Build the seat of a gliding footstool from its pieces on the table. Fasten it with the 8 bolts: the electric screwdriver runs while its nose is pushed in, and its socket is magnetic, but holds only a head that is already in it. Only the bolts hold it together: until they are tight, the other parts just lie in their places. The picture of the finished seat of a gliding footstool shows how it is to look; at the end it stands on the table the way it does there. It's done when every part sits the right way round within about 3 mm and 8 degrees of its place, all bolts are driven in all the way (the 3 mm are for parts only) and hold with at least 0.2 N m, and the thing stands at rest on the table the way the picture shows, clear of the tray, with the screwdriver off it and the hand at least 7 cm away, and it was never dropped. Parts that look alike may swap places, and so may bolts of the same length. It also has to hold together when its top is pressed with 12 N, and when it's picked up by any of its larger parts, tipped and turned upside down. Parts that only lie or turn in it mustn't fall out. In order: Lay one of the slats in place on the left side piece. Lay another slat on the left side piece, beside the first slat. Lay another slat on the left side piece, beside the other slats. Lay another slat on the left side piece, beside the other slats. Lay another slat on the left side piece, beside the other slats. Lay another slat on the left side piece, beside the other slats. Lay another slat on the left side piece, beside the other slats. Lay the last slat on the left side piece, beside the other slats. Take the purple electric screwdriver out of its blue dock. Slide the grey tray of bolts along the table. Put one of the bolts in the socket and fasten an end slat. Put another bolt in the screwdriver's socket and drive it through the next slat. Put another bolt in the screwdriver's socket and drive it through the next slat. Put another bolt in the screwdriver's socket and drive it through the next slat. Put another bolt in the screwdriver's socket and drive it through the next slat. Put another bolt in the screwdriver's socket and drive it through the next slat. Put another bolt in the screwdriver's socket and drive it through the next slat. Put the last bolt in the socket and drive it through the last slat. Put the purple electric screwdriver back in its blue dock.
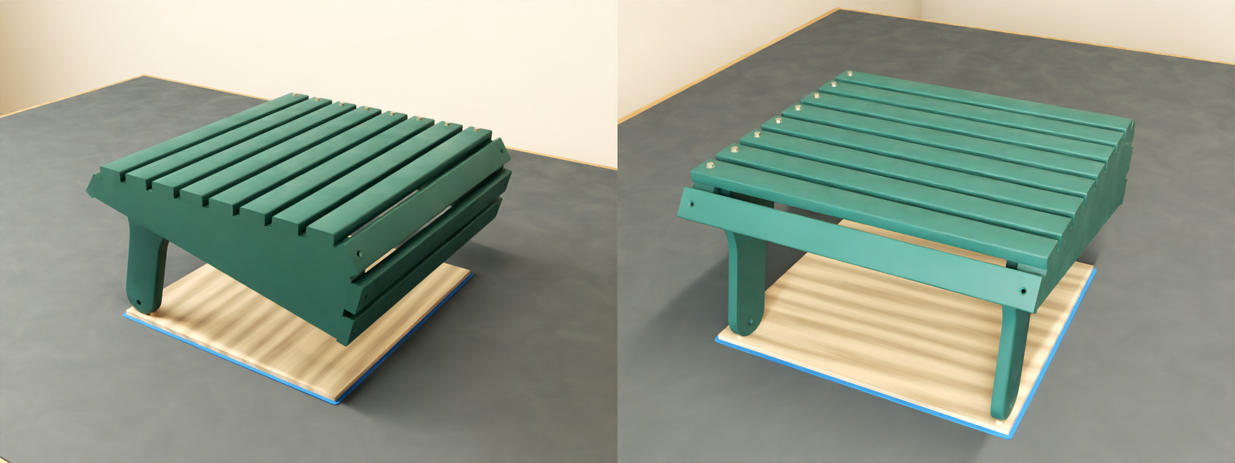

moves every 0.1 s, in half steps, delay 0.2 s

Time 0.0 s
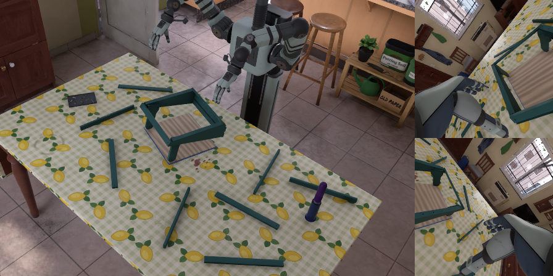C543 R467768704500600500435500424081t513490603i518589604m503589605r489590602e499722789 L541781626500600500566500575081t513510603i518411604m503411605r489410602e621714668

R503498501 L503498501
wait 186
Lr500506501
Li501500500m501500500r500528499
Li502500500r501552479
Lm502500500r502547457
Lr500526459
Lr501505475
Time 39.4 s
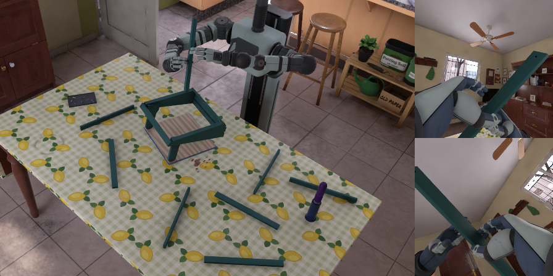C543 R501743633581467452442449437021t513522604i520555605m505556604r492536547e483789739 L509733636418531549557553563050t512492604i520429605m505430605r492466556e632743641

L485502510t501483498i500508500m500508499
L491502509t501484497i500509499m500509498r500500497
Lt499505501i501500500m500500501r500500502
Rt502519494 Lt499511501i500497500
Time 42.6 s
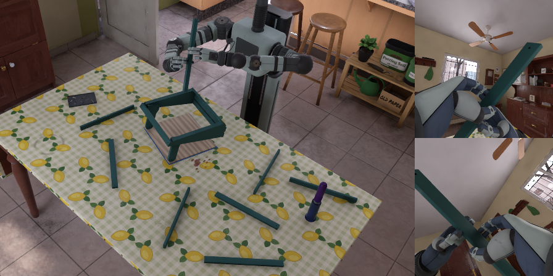C543 R502743633581467452442449437034t512516604i520562606m505562605r492535549e483789739 L505735638418531549557553562022t513476604i520441605m505442605r491464547e628743641

hold
R500500504r500500503
R492502507
R483504511
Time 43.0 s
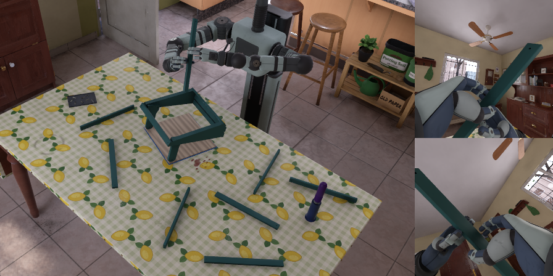C543 R502743633581467452442449437041t512512604i520566605m505566605r492534554e483789739 L505735638418531549557553562022t513476604i520441605m505442605r491464547e628743641

R477506517
R475510520
R473510521
R475510518
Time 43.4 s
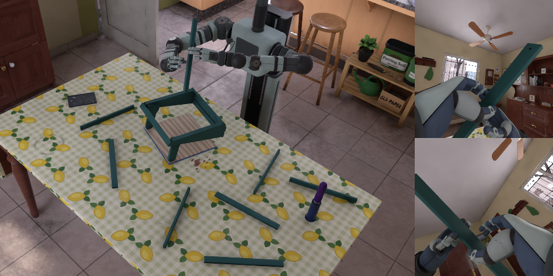C543 R498745635581467452442449436041t512512604i520566605m505566605r492534556e482790741 L505735638418531549557553562022t513476604i520441605m505442605r491464547e628743641

R488504511
hold
hold
hold
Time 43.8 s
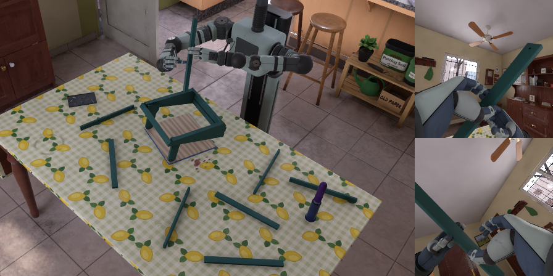C543 R494746638581467452442449437041t512512604i520566605m505566605r492534556e481791744 L505735638418531549557553562022t513476604i520441605m505442605r491464547e628743641

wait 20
Li499507498
hold
hold
hold
hold
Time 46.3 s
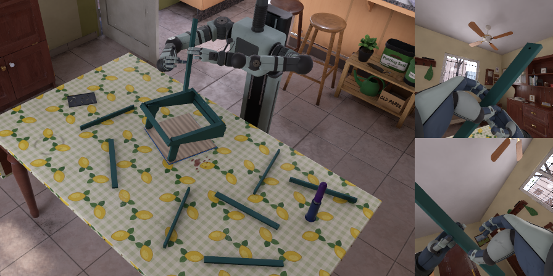C543 R494746638581467452442449437041t512512604i520566605m505566605r492534556e481791744 L505735638418531549557553562021t513476604i520442605m505442605r491464547e628743641

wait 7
R499500503 L501500502
R488504511 L496506502496496497500
R476508520502500504500 L493514499495490496500
R470510525506504511500 L491516500492484493500e492492502
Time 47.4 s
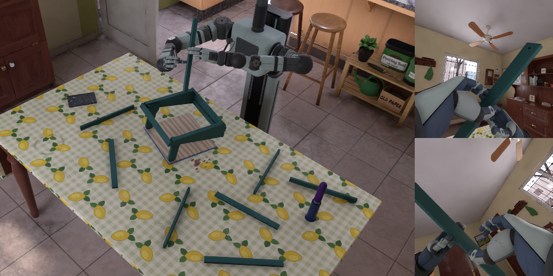C543 R494746638581467452442449437041t512512604i520566605m505566605r492534556e481791744 L505735638418531549557553562021t513476604i520442605m505442605r491464547e628743641

R473510526512508518500e483484536 L491514500490480490500
R478510530516510525500 L489514501487474484500
R482510535519510531500 L487518500486470483500
R483510536520510533500 L486520499483470482500
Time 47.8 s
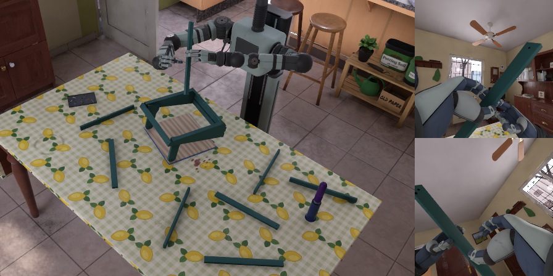C543 R488749641582475448444448436041t512512604i520566605m505566605r492534556e478789749 L503738637416537539554554565021t513476604i520442605m505442605r491464547e627740642

R485512535522510532500 L484520495485470481500
R489512535522510532500 L480524493486472478500
R493512538522510532500 L476528493486472478500
R494514540520510533500 L475532491485472476500
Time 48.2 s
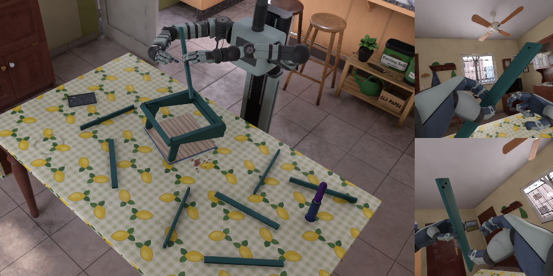C543 R484753648580501441450446432041t512512604i520566605m505566605r492534556e474780761 L499743635416551516546554570021t513476604i520442605m505442605r491464547e623733647

R497514540520510533500 L472536490485474476500
R497514540522510533500 L468542488486476474500
R498514542522512533500 L464552483487478471500
R498516542522512532500 L459564483487482468500
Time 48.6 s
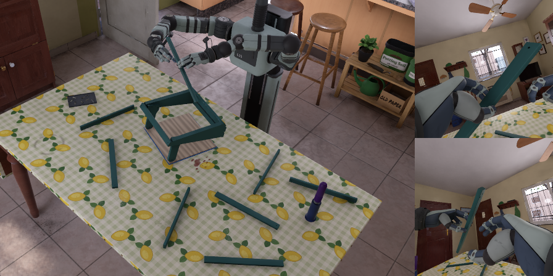C543 R482757656572528437458446428041t512512604i520566605m505566605r492534556e473772772 L494750633424565494542554573021t513476604i520442605m505442605r491464547e611726655

R500518543522510532500 L453576484486488466500
R502516542522510532500 L452586487486496466500e407544525
R504516541520510533500 L453592489486502466500
R506516540520510533500e507482526 L459594492486510469500
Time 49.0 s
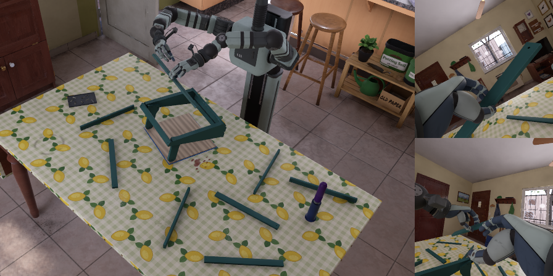C543 R481761664558553438464448423041t512512604i520566605m505566605r492534556e474764782 L485764629443579479544552573021t513476604i520442605m505442605r491464547e592728663

R506516540522510532500 L464592497486520474500
R506516540522510532500 L474586498488524477500
R506516540522510533500 L482580496489528479500
R506516540522510533500 L489570497490528485500i499507499
